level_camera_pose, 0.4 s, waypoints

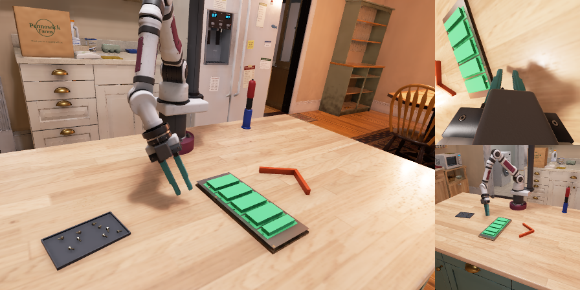R -54 384 601, 46 88 -12, -88 44 -17, 22. Camera 431, 4 39 92, 100 -9 0
R486596400546588488412544483022

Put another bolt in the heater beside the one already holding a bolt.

R478596392550582473440555558022
